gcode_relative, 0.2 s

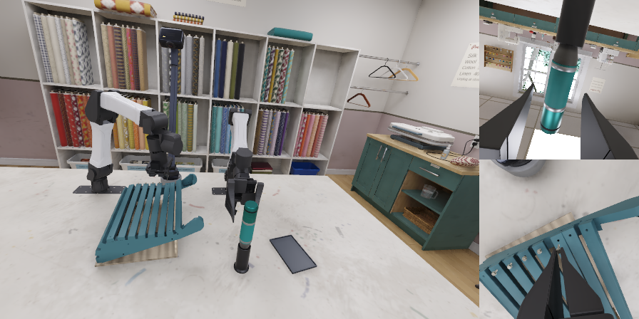R 167 5 137, -13 9 -99, 17 98 7, 6. L 466 275 145, 98 -6 -16, 6 100 -1, 62. Camera 990 135 556, -91 18 -37, 15 98 11

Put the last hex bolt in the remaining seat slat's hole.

T1 G91 G1 X-0.9 Y0.7 Z-0.2 A0.2 B0.2 C0.0 S0.0
